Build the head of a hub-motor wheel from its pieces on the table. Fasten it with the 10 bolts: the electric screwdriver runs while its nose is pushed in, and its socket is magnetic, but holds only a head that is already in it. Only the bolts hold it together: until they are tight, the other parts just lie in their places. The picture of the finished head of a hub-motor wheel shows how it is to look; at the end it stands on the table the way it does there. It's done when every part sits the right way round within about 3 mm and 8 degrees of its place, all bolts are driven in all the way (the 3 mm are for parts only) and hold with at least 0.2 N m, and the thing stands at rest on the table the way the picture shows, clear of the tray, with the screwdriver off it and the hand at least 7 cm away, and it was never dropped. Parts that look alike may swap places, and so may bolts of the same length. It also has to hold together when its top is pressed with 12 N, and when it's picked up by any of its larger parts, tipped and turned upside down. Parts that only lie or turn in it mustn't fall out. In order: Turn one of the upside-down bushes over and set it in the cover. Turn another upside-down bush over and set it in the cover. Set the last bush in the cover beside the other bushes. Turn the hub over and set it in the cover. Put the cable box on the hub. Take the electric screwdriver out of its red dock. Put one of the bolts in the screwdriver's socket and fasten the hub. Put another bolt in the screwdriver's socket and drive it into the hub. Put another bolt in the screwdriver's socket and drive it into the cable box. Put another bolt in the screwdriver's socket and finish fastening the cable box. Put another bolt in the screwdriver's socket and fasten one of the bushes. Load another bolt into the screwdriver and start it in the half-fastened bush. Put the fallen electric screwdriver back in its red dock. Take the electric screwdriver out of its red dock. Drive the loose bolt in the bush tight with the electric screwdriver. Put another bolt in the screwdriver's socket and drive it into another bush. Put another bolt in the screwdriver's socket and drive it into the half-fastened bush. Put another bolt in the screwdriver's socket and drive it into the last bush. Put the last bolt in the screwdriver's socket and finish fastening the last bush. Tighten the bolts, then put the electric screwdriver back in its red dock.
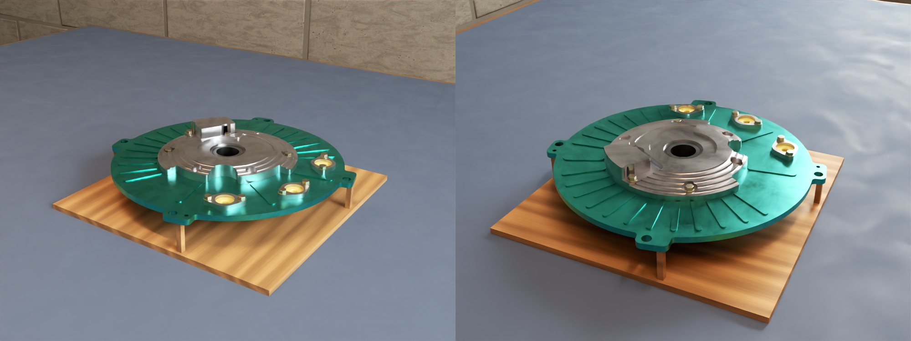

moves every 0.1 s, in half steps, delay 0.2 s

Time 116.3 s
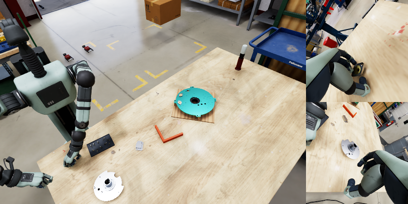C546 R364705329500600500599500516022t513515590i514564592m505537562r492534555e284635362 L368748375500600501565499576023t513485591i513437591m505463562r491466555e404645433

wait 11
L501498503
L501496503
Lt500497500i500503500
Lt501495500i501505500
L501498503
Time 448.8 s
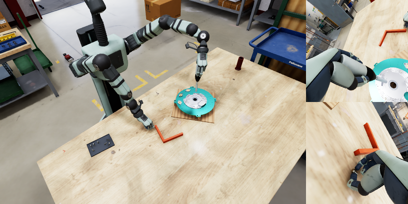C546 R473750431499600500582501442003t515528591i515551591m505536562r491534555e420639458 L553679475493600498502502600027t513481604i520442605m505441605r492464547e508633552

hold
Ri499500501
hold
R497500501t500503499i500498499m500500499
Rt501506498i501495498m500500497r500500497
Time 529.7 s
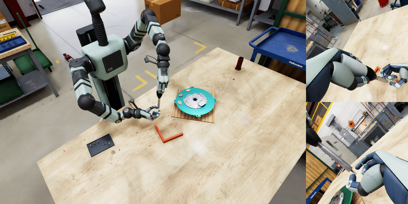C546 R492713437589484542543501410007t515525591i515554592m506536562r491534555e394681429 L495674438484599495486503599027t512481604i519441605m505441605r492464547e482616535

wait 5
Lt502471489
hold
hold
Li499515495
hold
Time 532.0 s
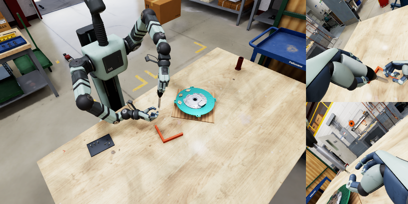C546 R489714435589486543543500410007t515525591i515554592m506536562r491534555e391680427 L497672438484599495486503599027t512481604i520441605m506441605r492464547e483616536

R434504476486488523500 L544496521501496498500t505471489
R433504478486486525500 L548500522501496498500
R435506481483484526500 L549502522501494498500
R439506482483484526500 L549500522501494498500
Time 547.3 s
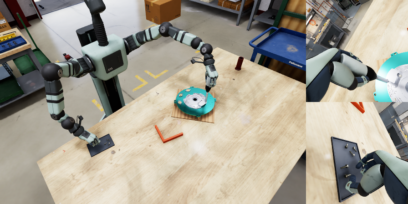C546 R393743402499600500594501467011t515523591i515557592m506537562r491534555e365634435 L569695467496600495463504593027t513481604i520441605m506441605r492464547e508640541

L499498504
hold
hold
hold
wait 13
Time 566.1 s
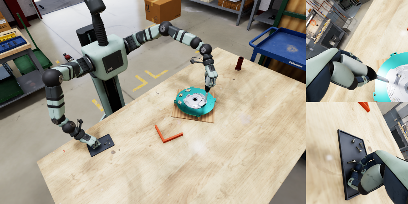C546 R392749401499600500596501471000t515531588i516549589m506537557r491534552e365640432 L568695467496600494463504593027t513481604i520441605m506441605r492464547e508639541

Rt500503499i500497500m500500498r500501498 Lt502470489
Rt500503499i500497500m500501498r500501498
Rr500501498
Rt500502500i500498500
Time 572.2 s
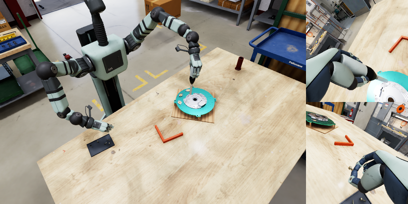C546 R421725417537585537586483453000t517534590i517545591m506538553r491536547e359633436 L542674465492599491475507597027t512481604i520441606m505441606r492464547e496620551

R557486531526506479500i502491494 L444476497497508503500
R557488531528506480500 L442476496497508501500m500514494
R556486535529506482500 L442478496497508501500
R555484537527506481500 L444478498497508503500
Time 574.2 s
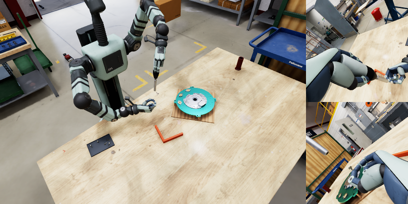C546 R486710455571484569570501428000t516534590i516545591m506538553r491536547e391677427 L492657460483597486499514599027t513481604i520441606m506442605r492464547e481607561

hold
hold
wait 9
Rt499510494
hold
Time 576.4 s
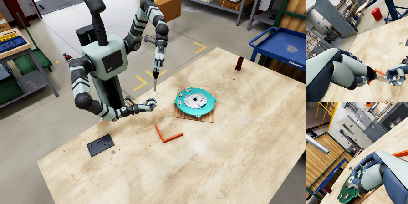C546 R487710455571484569570500428000t516534590i516545591m506538553r491536547e391677427 L492657460483597486499514599027t513481604i520441606m506442605r492464547e481607561

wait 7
R497494501499500497500 L497498501499502497500
R499490502497500495500 L498500499499504497500
R500482500495500488500 L497504497499506497500
R500478500495500484500 L498506493499508497500
R502476501493500483500 L500506494500510500500
R501478503494500485500 L499504496500508500500
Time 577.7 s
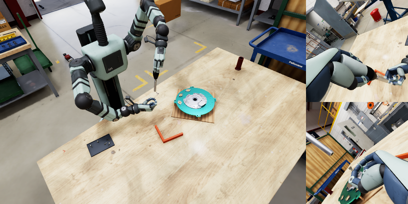C546 R487708455570481569569494428000t516534590i516545591m506538553r491536547e392679428 L492658459484598485503515599027t513481604i520441606m506442605r492464547e482608560

R501484503495500488500 L499502497499506497500
R499488502
R497492501499500496500 L497498501
hold
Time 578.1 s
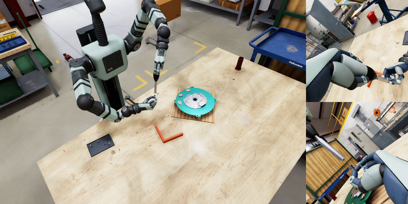C546 R488704455568477570568485429000t516534590i516545591m506538553r491536547e393681428 L492659458484598486509515598027t513481604i520441606m506442605r492464547e483609558

Rt499510493
hold
hold
hold
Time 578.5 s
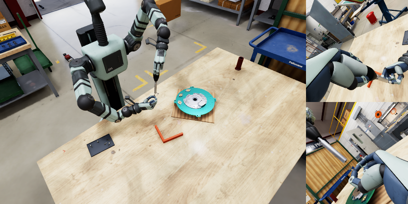C546 R487703455567476570568484429000t516534590i516545591m506538553r491536547e393681428 L492659458484598486509515598027t513481604i520441606m506442605r492464547e483609558

hold
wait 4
L497496501500502500500
hold
hold
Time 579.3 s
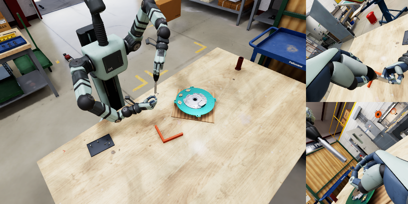C546 R487703455567476570568484429000t515534590i516545591m506538553r491536547e393681428 L492659458484598486509515598027t513481604i520441606m506442605r492464547e483609558

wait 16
L499498504
L498502508498502499500
L497508510496504499500
L496512513496506501500
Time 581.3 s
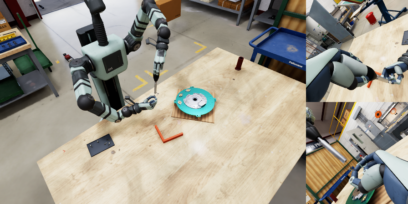C546 R487703455567476570568484429000t515534590i516545591m506538553r491536547e393681428 L492659458484598486510515598027t513481604i520441606m506442605r492464547e483609558

L494512513496506501500
L495508509496504499500
L496506505
L497502501
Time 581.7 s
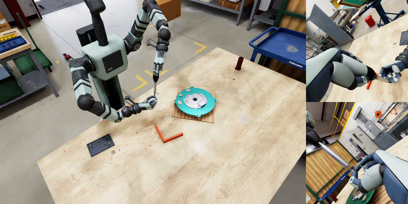C546 R487703455567476570568484429000t515534590i516545591m506538553r491536547e393681428 L491663460484597484514518597027t513481604i520441606m506442605r492464547e485609561

L498502499
L496500501
L496498501
L496496501
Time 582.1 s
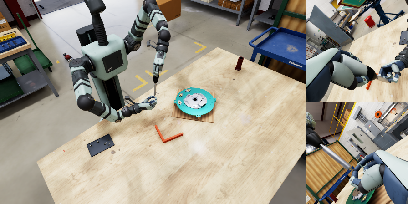C546 R487703455567476570568484429000t514534590i516545591m506538553r491536547e393681428 L491664460484597484514519597027t513481604i520441606m506442605r492464547e485610560

L496496501
L496496501
L496496499501502498500
L493496496501506496500
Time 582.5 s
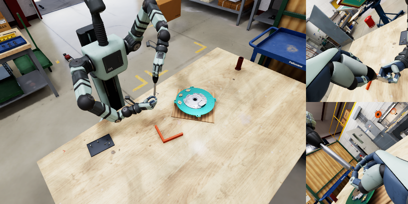C546 R487703455567476570568484429000t514534590i516545591m506538553r491536547e393681428 L490664459484597484514519597027t513481604i520441606m506442605r492464547e485609560

L491496495502512494500
L491496495504514493500
Rt501511493 L491496495504514493500
L491496495504512493500
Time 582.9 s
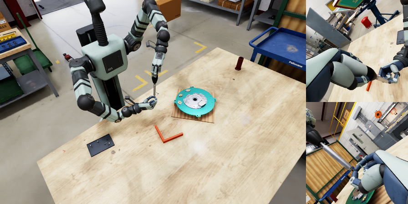C546 R487703455567476570568484429000t514534590i516545591m506538553r491536547e393681428 L489664458487598487522515596027t513481604i520441606m506442605r492464547e484610557

L491496495504512493500
L491496495504514493500
L493496496504512495500
hold
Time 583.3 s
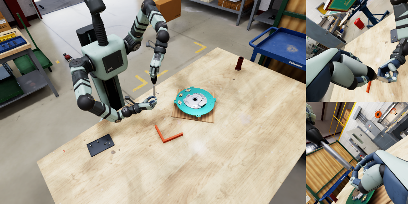C546 R487703455567476570568484429000t514534590i516545591m506538553r491536547e393681428 L488663457490599492531511594027t513481604i520441606m506442605r492464547e483610554

L497496501500502500500
hold
hold
hold
hold
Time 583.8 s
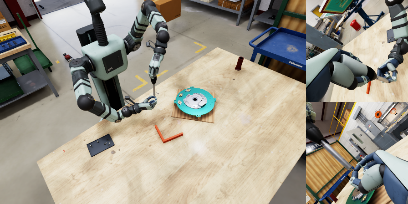C546 R487703455567476570568484429000t514534590i516545591m506538553r491536547e393681428 L487663456492599493535509593027t513481604i520441606m506442605r492464547e483610552

Rt501508495i501493496
Rt500503499i500497499
Rt500499500i500501500
hold
Rt500499500i500501500
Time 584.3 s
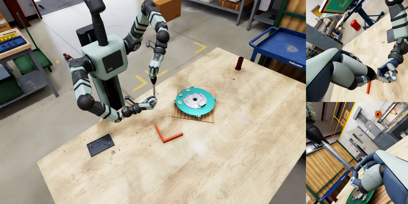C546 R487703455567476570568484429000t514534590i516546591m506538553r491536547e393681428 L487663456492599493535509593027t513481604i520441606m506442605r492464547e483610552

Rt500498500i500502500m500500501r500500501
Rt500494500i499506500m500499504r500499504
Rt500493500i499507500m500498506r500498505
Rm500499506r500498505
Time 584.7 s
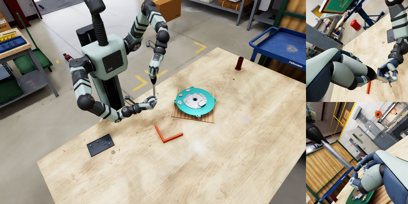C546 R487703455567476570568484429000t514532590i516547591m506538553r491536548e393681428 L487663456492599493535509593027t513481604i520441606m506442605r492464547e483610552

Rm499500505r500499504 Lt502470489
Rm499500504r500500503
hold
hold
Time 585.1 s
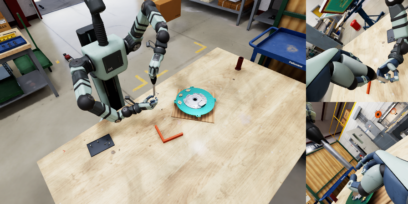C546 R487703455567476570568484429006t514526590i515554591m505536561r492534554e393681428 L487663456492599493535509593027t513481604i520441606m506442605r492464547e483610552

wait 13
Lm499513495
hold
hold
Lm500514495
hold
hold
hold
hold
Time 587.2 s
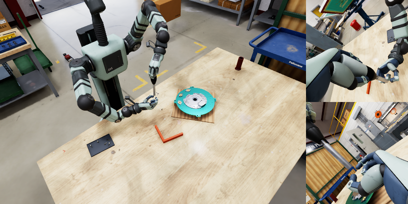C546 R487703455567476570568484429007t514526590i515554591m505536562r491534555e393681428 L487663456492599493535509593027t513481604i520441606m506442606r492464547e483610552

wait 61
Lm499514494
hold
hold
hold
hold
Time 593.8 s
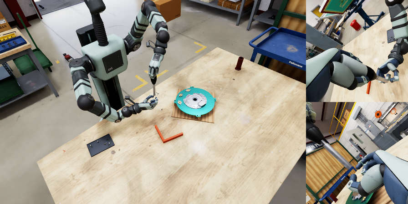C546 R487703455567476570568484429007t514526590i515554591m505536562r491534555e393681428 L487663456492599493535509593027t513481604i520441606m505442605r492464547e483610552

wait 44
Lt502470489
hold
hold
hold
hold
hold
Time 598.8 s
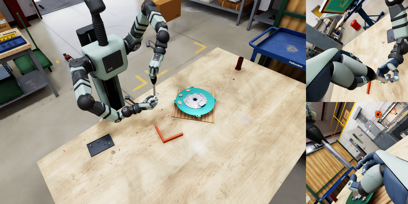C546 R487703455567476570568484429007t514526590i515554591m505536562r491534555e393681428 L487663456492599493535509593027t512481604i520441606m505442605r492464547e483610552

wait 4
B501502500
B504509500
B509521500
L506498506500500500500 B514534500
B519545501
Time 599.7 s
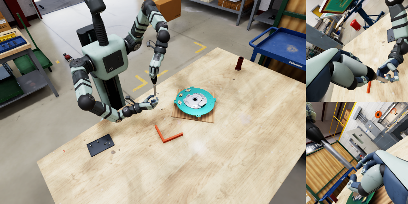C546 R491703456567476570568483429007t514526590i515554591m505536562r491534555e398681430 L490663457492599494536509593027t512481604i520441606m505442605r492464547e488610553

B522551501
B522553501
B522552500
B520548500
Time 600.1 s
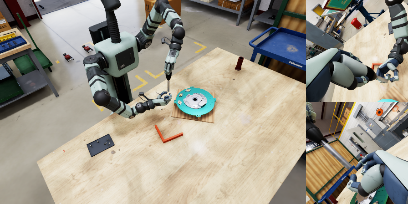C546 R512703463567476570568484429007t514526590i515554591m505536562r491534555e414681435 L512664464492599493535509593027t512481604i520441605m505442605r492464547e504610558

B516539501
B512528501
B507515500
hold
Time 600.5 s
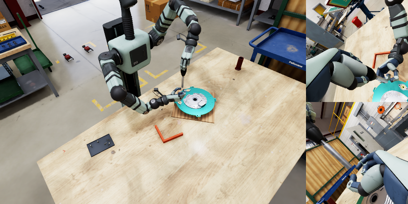C546 R532704470567476570569484429007t514526590i515554591m505536562r491534555e435681442 L532663472491599493535509593027t512481604i520441605m505442605r492464547e525610566

Lt503470489
L494496500
hold
hold
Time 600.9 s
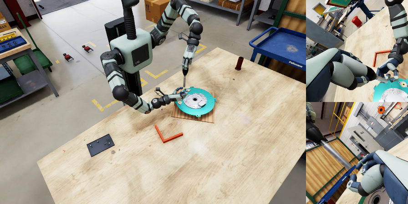C546 R533703470567476570568484429007t514526590i515554591m505536562r491534555e439681443 L532663471492599494535509593027t512481604i520441605m505442605r492464547e529610567

hold
hold
hold
hold
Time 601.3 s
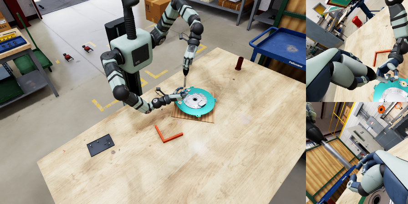C546 R534703470567476570568484429007t514526590i515554591m505536562r491534555e439681444 L534663472492599494535509593027t512481604i520441605m505442605r492464547e529610567

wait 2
Rt501501500i500499500
R496496501496500499500t501502500 L499494502
R492496499492502498500t501505498i501496498m500500499r500500499e489504496 L499492502
R490494497488502498500t501508497i501493497m500500497r500500497e479506493 L501490503
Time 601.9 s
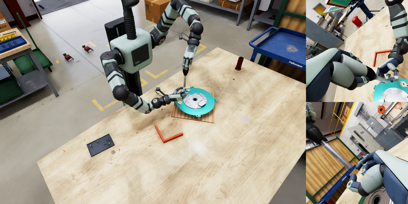C546 R534703470567476570568484429006t514526590i515554591m505536562r491534555e439681444 L534663472492599494535509593027t512481604i520441605m505442605r492464547e529610567

R487492496482502496500t501509496i502492496 L507490504
R485486495475504494500i501494498m500500497r500500498 L513492506
R484486497470504495500t499494503i499504503m500500502r500500503 L516498507503500499500
R482484498466502493500m500500502 L520506509
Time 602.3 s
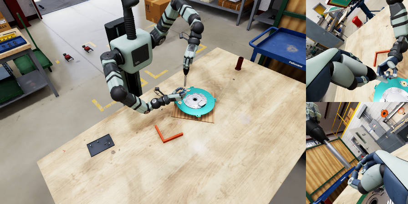C546 R531702469568483571567474430000t516534587i516547588m505536559r491534553e436680442 L535662472492599493535509593027t512481604i520441605m505442605r492464547e529611567

R481486500465502493500 L525514508
R483486501465500493500m500500502e481488494 L527520507503500499500
R484488499467500491500 L528524505e514510488
R484488499467498491500m500501501e482488496 L525524506503500499500
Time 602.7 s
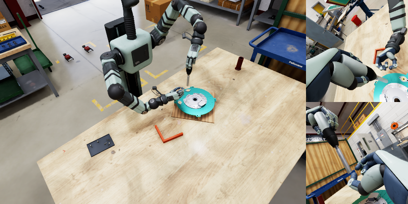C546 R528700469569498572563453438003t514528590i515551591m505536561r491534556e432675441 L540664473493600495535507593027t512481604i520441605m505442605r492464547e531613567

R483488501466498493500 L523522506e516502489
R482496503466498493500 L523526507503500499500
R485492501466496493500 L525524506t504470489
R487488502466494493500 L525520506501500498500
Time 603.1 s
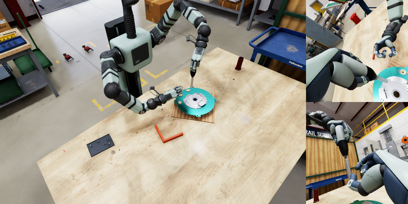C546 R525698468569510572561438451004t514527591i515552591m505537562r491534556e429673440 L545670474493600496535506593027t512481604i520441605m505442605r492464547e534612565

R485492501466492493500 L523522507
R485492501466492493500 L516518507501500498500
R487494502466492493500 L511514506t503470489m500514495
R487496502466490493500 L504508506
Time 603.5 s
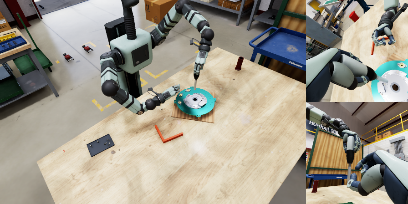C546 R521698468566527570558423474004t514527591i515552591m505537562r491534556e427666440 L552676475494600498535504593027t513481604i520441606m505442605r492464547e537616564

R487498502468488494500 L503504505
R487498502470488495500 Li497518494
R487496502468488494500
R486498504468488496500
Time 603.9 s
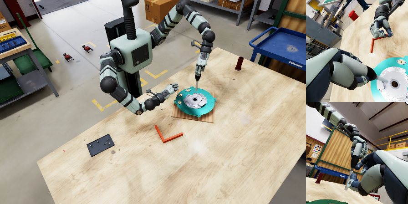C546 R519698468563541567555417499004t514527591i515552591m505537562r491534556e427661441 L553678475495600498535504593027t513481604i520441606m506442606r492464547e537617564

R485500506468486496500 Li499517495
R485502506470484496500 Lt502470489
R488504505470484496500
R487504502470482496500
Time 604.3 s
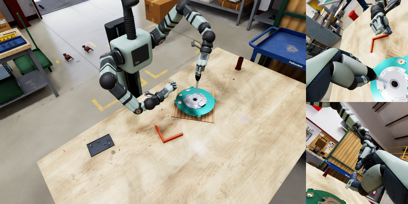C546 R516698468559552562552417521004t514527591i515552591m505537562r491534556e428657442 L553678475495600498535504593027t513481604i518441605m505442605r492464547e537617564

R487504502470482496500
R486504504472482497500
R486504504471480499500
R486506504471480499500
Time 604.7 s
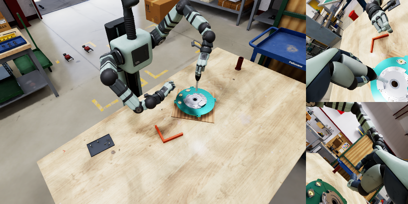C546 R513700468553564556545423546004t514527591i515552591m505537562r491534556e430652444 L553678475495600498535504593027t513481604i519441606m505442606r492464547e537617564

R488506505473480500500
R488508505473478500500
R488510505473478500500
R488510505474478502500e513492506
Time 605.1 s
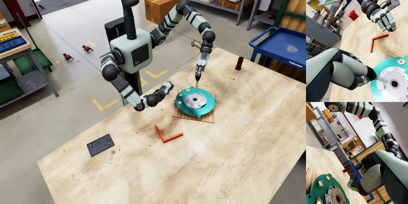C546 R510702468546575548536435567004t514527591i515552591m505537562r491534556e433647446 L553678475495600498535504593027t513481604i519441606m505442606r492464547e537617564

R488512505476476503500
R488514505476476503500
R488514505476476503500
R488516505476474503500
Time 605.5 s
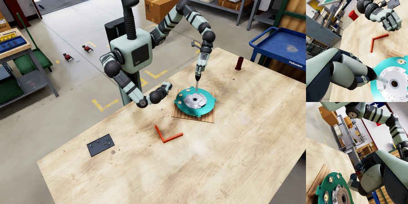C546 R507705468536585539521452585004t514527591i515552591m505537562r491534556e438643450 L553678475495600498535504593027t513481604i519441606m505442606r492464547e537617564

R488518505476474503500
R488518505477474505500
R487518506479474506500
R487518506479472506500
